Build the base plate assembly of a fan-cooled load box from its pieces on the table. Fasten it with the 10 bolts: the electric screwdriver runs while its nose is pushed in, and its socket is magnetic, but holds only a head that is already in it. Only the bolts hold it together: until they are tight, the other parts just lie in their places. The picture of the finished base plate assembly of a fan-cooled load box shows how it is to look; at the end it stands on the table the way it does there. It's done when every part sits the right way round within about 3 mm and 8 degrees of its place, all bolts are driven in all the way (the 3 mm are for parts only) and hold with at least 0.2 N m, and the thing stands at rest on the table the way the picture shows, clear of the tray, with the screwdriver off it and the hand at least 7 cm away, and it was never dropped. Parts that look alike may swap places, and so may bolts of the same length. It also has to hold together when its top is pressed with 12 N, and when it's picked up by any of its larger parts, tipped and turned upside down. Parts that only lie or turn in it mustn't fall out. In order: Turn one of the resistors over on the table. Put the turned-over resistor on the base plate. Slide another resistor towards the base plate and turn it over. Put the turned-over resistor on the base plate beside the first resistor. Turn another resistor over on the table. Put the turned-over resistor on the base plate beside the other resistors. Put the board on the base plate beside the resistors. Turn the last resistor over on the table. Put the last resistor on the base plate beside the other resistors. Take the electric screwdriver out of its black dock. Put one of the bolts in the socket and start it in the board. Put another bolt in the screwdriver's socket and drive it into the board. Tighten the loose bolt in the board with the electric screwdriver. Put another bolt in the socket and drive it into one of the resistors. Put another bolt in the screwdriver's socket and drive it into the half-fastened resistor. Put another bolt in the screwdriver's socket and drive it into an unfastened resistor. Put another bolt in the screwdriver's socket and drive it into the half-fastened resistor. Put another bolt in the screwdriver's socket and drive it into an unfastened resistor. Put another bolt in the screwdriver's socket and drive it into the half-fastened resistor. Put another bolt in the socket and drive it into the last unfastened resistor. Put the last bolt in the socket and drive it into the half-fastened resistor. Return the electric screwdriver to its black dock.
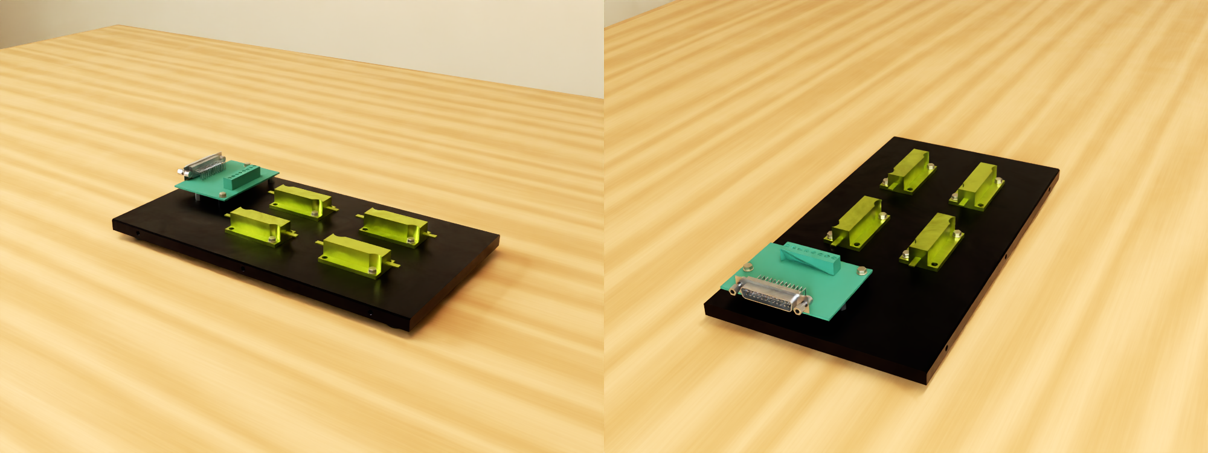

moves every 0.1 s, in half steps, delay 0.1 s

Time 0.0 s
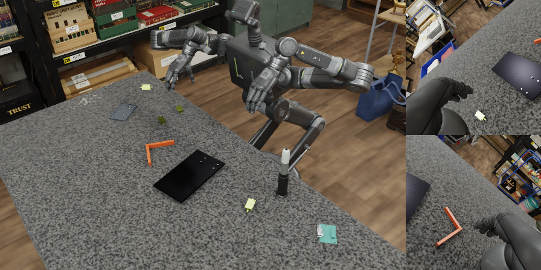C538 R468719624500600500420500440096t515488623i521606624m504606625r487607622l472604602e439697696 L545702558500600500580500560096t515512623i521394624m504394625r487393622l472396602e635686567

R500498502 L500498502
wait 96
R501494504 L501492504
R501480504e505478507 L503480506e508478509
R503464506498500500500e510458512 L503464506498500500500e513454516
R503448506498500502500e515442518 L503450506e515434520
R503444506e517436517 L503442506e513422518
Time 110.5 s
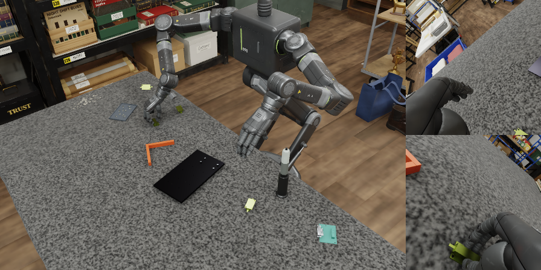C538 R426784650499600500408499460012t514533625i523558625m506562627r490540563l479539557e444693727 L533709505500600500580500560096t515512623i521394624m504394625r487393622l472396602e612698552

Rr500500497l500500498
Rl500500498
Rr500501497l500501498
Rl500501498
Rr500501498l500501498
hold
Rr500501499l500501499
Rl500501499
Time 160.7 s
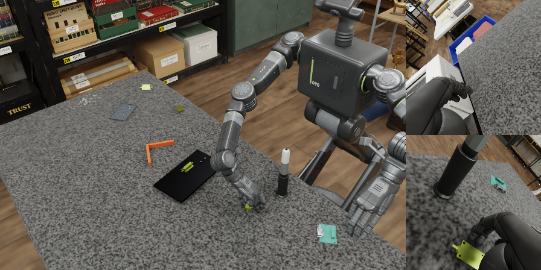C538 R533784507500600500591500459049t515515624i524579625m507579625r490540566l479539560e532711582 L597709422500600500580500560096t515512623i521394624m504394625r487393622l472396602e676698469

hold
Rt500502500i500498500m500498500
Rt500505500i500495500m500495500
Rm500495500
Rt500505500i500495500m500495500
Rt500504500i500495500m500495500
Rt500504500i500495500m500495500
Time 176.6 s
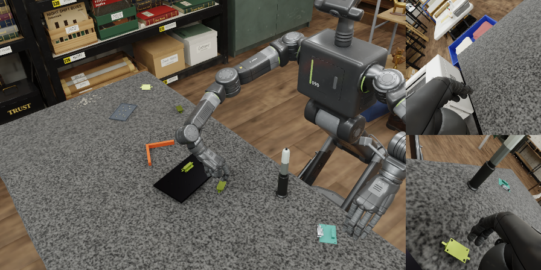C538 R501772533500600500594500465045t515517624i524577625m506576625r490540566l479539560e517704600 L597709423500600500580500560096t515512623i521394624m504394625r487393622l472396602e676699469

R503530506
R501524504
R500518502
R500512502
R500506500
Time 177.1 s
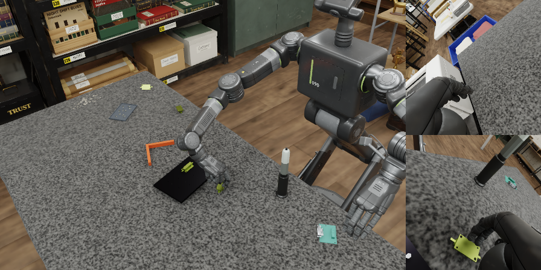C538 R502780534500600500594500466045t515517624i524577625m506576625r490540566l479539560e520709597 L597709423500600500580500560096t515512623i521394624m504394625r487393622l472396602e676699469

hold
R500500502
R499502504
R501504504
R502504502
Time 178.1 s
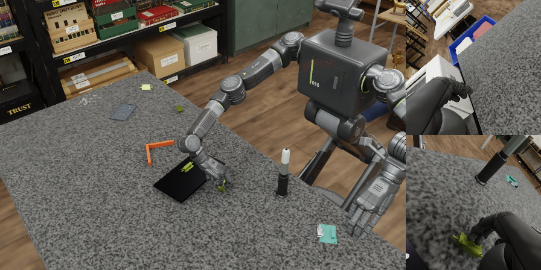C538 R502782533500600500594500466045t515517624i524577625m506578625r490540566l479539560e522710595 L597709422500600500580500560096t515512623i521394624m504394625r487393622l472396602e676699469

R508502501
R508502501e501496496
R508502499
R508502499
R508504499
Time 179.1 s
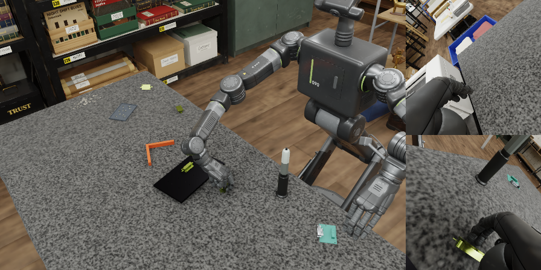C538 R505784532500600500594500466045t515517624i524577625m506577625r490540566l479539560e522710595 L597709423500600500580500560096t515512623i521394624m504394625r487393622l472396602e677698469

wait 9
R500496502
hold
hold
hold
hold
hold
R502496502t500503500i500498500m500498500
R502486498t500506500i499497500m500497500
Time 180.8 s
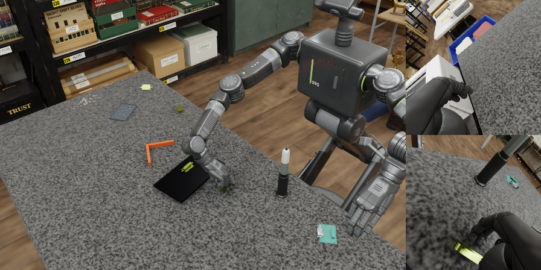C538 R506783532500600500594500466045t515517624i524577625m506577625r490540566l479539560e521710596 L597709423500600500580500560096t515512623i521394624m504394625r487393622l472396602e677698469

R499474494t501514498i499493499m500493498r500500497l500500498
R500458490t502525494i499488498m500488497l500500497
R502448488t502527492i499486497m499486496r500500497l501500497
R502450489t502526490i499485496m499486495r500500497l501501497
R501462496t502517493i499488497m499488496r500500497
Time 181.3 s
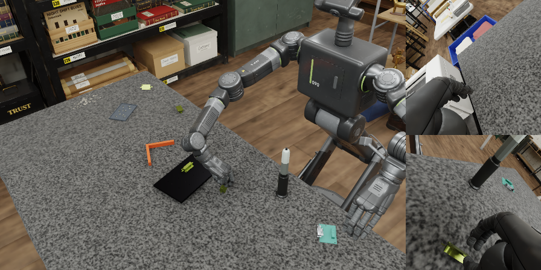C538 R506776529500600500594500466009t517540620i523564624m506565623r490540563l479539557e520706596 L597709422500600500580500560096t515512623i521394624m504394625r487393622l472396602e677698469

R502478500t498479507i501507503m501507504r500500502l500500502
Rl500500502
hold
R500498502r500500502l500500502
Rt500497501r500500502
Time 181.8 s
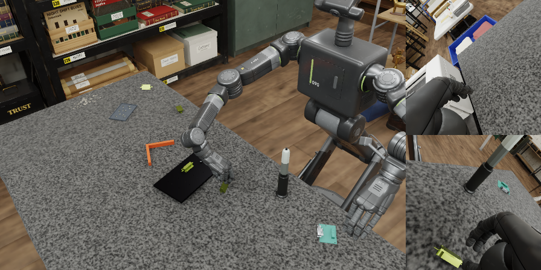C538 R506771528500600500594500466022t515529623i523566625m506566625r490540564l479540557e519704597 L597709423500600500580500560096t515512623i521394624m504394625r487393622l472396602e677698469

hold
hold
Rl500500501
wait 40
R501502506497500496500
R500510512496500490500
R501524518495500485500
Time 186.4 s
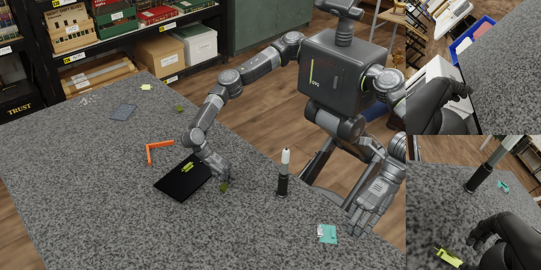C538 R507771528501600500594499466026t515526624i523567625m507567625r490540566l479539560e519704597 L597709422500600500580500560096t515512623i521394624m504394625r487393622l472396602e677698469

R503532520493500481500
R503532516493500485500
R502528510
R503522504500498498500
R503518504
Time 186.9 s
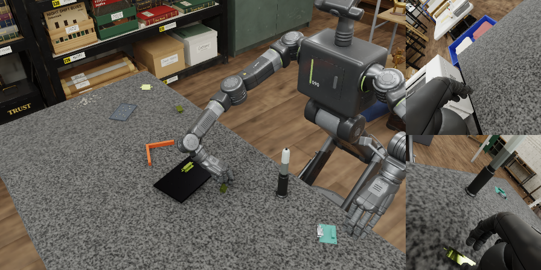C538 R507778531513599495593486466026t515526624i523567625m507567625r490540566l479539560e523710593 L597709423500600500580500560096t515512623i521394624m504394625r487393622l472396602e677698469

R502512502500500500500
R503506504
hold
R501500504
hold
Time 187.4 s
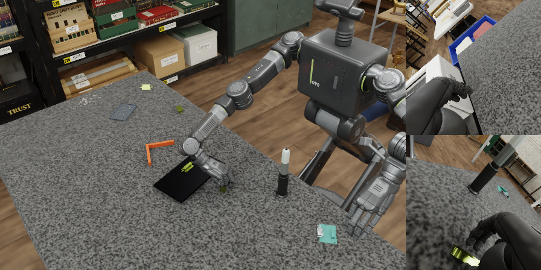C538 R507782531514599495593486467026t515526624i523567625m507567625r490540566l479539560e528712588 L597709422500600500580500560096t515512623i521394624m504394625r487393622l472396602e677698469

R502498502t500504500i500497500m500497500
Rt500503500i500499500m500499500e498500500
Rt500507498i500497499m500497499r500500498l500500498
Rt501511497i500495499m500495498r500500497l500500497
Rt501511497l501500497
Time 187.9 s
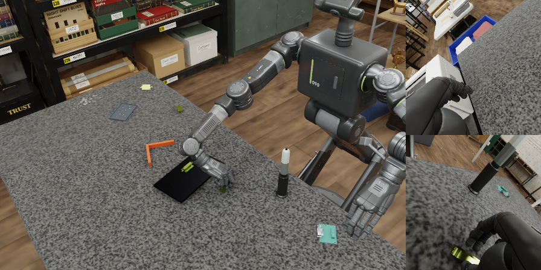C538 R507782531513599496593486467020t515530624i523565625m507565625r490540566l479539560e528712587 L597709422500600500580500560096t515512623i521394624m504394625r487393622l472396602e677698469

Rr500500497l501501497
Ri500498500m499498500r500500497
Rt500502500i500498500m500498500l500500498
Rt499498501i500499500m500500501r500500497l500500498
Rt500502500i500498499m500498500l500500498
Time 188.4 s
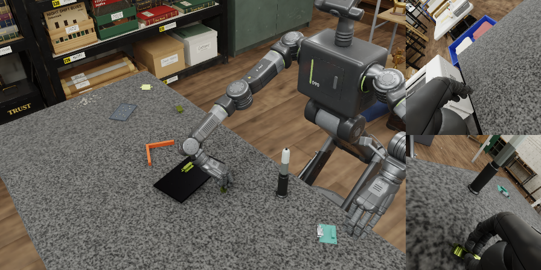C538 R507782531513599496593486467004t516540621i523560624m506560623r490540561l479540555e528712587 L597709423500600500580500560096t515512623i521394624m504394625r487393622l472396602e676698469

Rt500503499i499498499r500501497l500501498
Rt500504499m500497499l500501498
Ri500498500r500501498l500501498
Ri500498500r500501498
Rt500503499
Rt500504499i500498500m500498500r499501499
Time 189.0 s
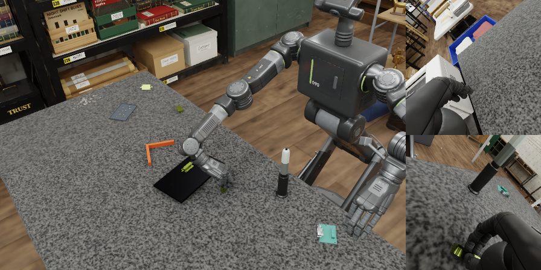C538 R507782531513599496593486467002t516540622i523558624m506558623r490541557l478541551e528712587 L597709423500600500580500560096t515512623i521394624m504394625r487393622l472396602e676698469

Rr499502499
hold
Rt500505499i499497499m500497499
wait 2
Rt500506498i500497499
R500498502501500504500
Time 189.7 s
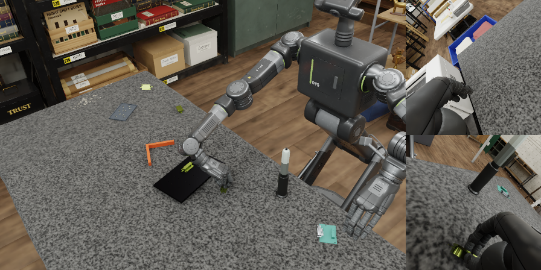C538 R507782531513599496593486467001t516541623i523557624m507557624r490543556l478541551e528712587 L597709423500600500580500560096t515512623i521394624m504394625r487393622l472396602e676698469

R502498500504500510500m499497499
R506496501507500517500
R510496500508500525500
R512496500509500531500
R514496500512500535500t501506498e476464524
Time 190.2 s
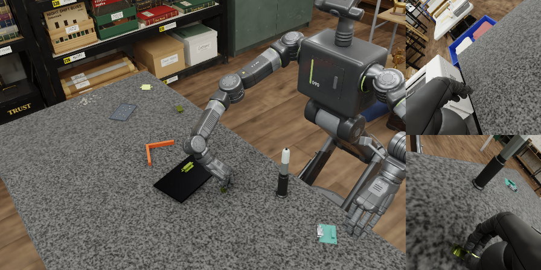C538 R508781531499600501594501466001t516541623i523557624m506557624r490543556l478541551e521710597 L597709423500600500580500560096t515512623i521394624m504394625r487393622l472396602e676698469

R516498497512500536500
R516498497512500536500
R514500498512500536500
R514502498512500536500
R514502498512500536500
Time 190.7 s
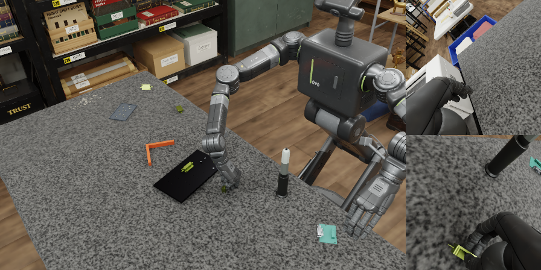C538 R511781530468594512588534469001t516540623i523557624m506557624r490543556l478541551e517701600 L597709422500600500580500560096t515512623i521394624m504394625r487393622l472396602e677698469

R514502498514500536500
R514504498514500536500e519470458
R512504498512500535500
R510502498509500529500m500498500
R508502501507500517500
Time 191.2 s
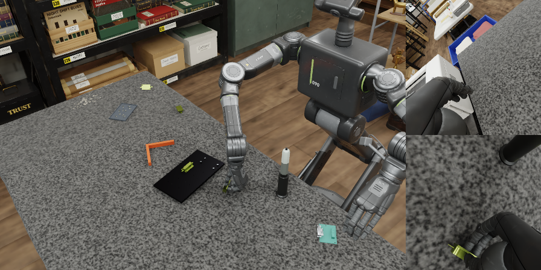C538 R513781529441578521573563474001t516540623i523556624m506557624r490543556l478541551e520694591 L598709422500600500580500560096t515512623i521394624m504394625r487393622l472396602e676698469

R506502501t500507498
R508502501
R508502501m500498499
R510502500i500498500
R508504501t501505498i500499500
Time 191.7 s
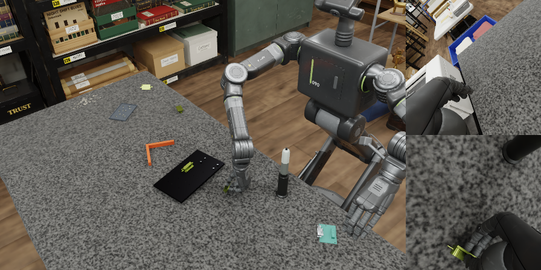C538 R514781529437574523570567475001t515539623i523555624m506556624r490543556l478541551e522693588 L597709423500600500580500560096t515512623i521394624m504394625r487393622l472396602e676698469

R508504501t500501499i500501500m500500501
R508504501t500500499m500501501
R510504500t501500500i500503500m500503501
R512502498t500502500i500501500m500501500
R516500497t501502500i500502500m500502500
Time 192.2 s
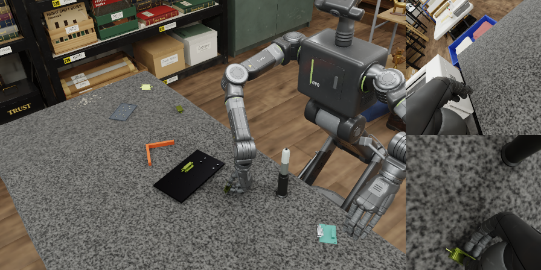C538 R516782528437574523570567475007t515535624i523557624m506557625r490543556l478541551e522693588 L597709422500600500580500560096t515512623i521394624m504394625r487393622l472396602e676698469

R516496497t501499499i500504500m500505500
R514490498t501497499i500503500
R512486496t500497500
Rt499496501i500502501m500502500r500498504l500499502
Rt499497501i500503501m500502500r500499504l501498505
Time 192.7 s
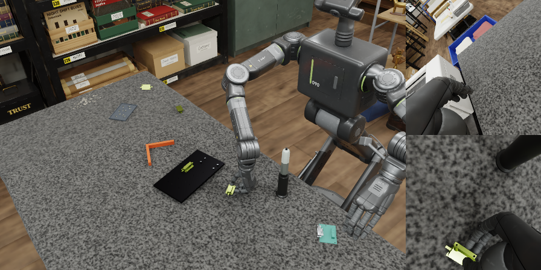C538 R520781527437574523570567475012t516534623i523560624m506562625r490543556l478541551e523693586 L597709423500600500580500560096t515512623i521394624m504394625r487393622l472396602e676698469

Rt499497500r500498507l500499504
Rt500498500i500502500r500500504
Ri501502500r500500503l500500502
Rr500500502
Ri500501501r500500502
Rr500500502l500500502
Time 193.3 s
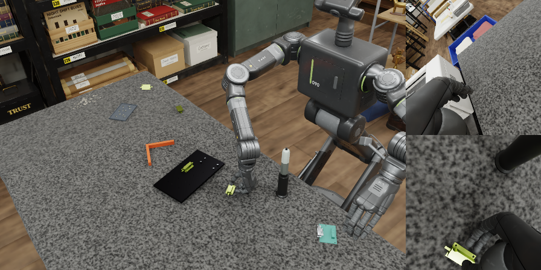C538 R520781527437574523570567475019t515530624i524564625m506564625r490541563l478540557e523693586 L597709423500600500580500560096t515512623i521394624m504394625r487393622l472396602e676698469

Rt500499500r500500502
hold
Rr500499501l501500501
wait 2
Rl500499501
R500494502
R500482502
R502466502498502500500
R501448504498510498500
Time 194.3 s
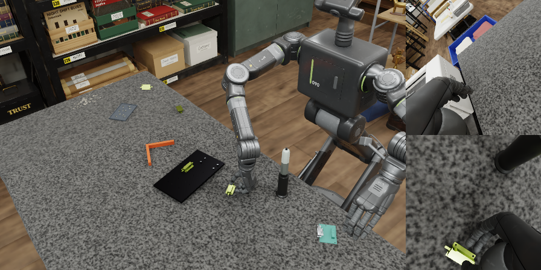C538 R520779527437574523570567475020t515529624i523564626m506564625r490540566l479539560e523692587 L597709422500600500580500560096t515512623i521394624m504394625r487393622l472396602e676698469

R499442504497518496500e491464510
R498458502495528495500
R496476501493536495500
R496490501493540493500
R494494503493540493500
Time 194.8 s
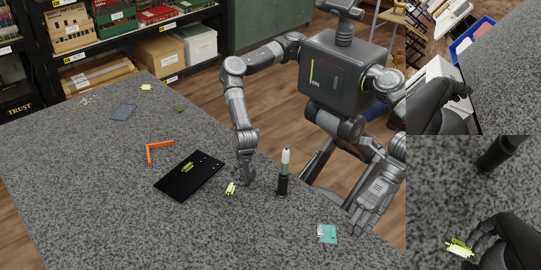C538 R520769527444577531566564461020t515529624i523564626m506564625r490540566l479539560e521686589 L597709423500600500580500560096t515512623i521394624m504394625r487393622l472396602e676698469

R495498505493540493500
R495498505491540495500e493498509
R496498503491540495500
R496496503491540495500
R494498503493540493500
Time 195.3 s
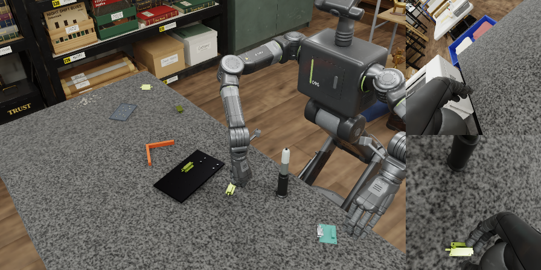C538 R519769528461582542551557436020t515529624i523564626m506564625r490540566l479539560e519686592 L597709423500600500580500560096t515512623i521394624m504394625r487393622l472396602e677698469

R494498503493538493500
R494498503491538495500
R494496503491540497500e490490516
R495496505491540497500
R495496507491540497500
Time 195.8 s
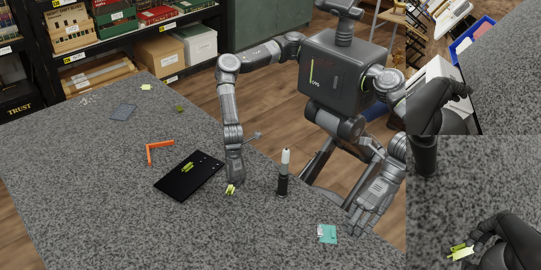C538 R519769528481586547527550418020t515529624i523564626m506564625r490540566l479539560e516686597 L597709423500600500580500560096t515512623i521394624m504394625r487393622l472396602e676698469

R495496507490538500500
R497498509490538500500
R497498509490540500500
R497496507490540500500e494484513
R497496507490540502500
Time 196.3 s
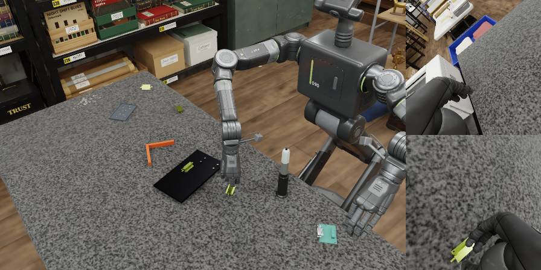C538 R518769529498590543498543410020t515529624i523564626m506564625r490540566l479539560e513684602 L597709423500600500580500560096t515512623i521394624m504394625r487393622l472396602e676699469

R499496506490538504500
R497498507492538503500
R497498507490540504500m500501501
R497498507490540504500
R499498508490540504500
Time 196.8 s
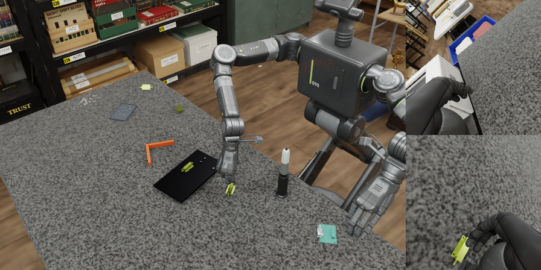C538 R518769530509594534466535413020t515529624i523564626m506564625r490540566l479539560e512680605 L597709423500600500580500560096t515512623i521394624m504394625r487393622l472396602e676699469

R497496507492540503500e500486502
R497498507492540503500t500499501i500501500m500501500
R497496507493540505500
R499498506493538507500
R497498507493540507500
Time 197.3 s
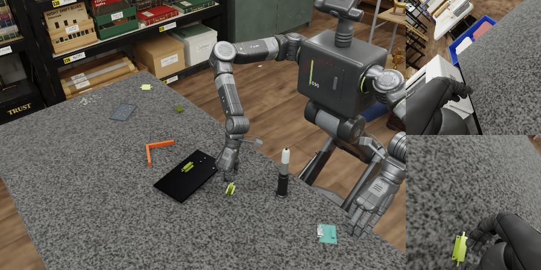C538 R518769530516596523436528428022t515528625i523565626m506565626r490540566l479539560e512678606 L597709422500600500580500560096t515512623i521394624m504394625r487393622l472396602e676699469

R499498506493540507500t500499500i500501500
R499498506495540507500e508496485
R501498506495540509500m500501500
R499498506497540509500
R501500506497540509500i500501500
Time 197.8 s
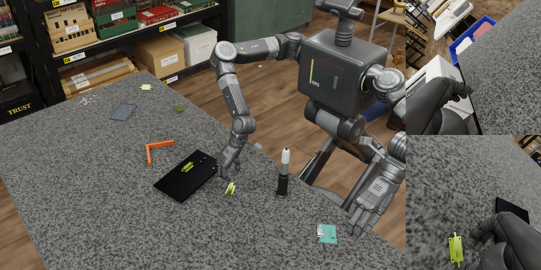C538 R517769531515598512414519453023t515527625i523566626m506566626r490540566l479539560e513677604 L597709423500600500580500560096t515512623i521394624m504394625r487393622l472396602e677698469

R501498504497538509500
R501498504497538509500t500499500i500501500m500501500e512502474
R501498506498540511500e510512476
R501496506498540511500t500498500i500501500m500502500e506532485
R501498508500540510500e503546491
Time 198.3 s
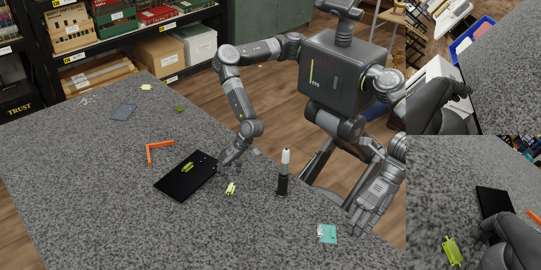C538 R517769531510599505402511485025t515527625i523567626m506567626r490540566l479539560e515679599 L597710423500600500580500560096t515512623i521394624m504394625r487393622l472396602e676699469

R499498508499534508500
R501500506499520504500
hold
hold
hold
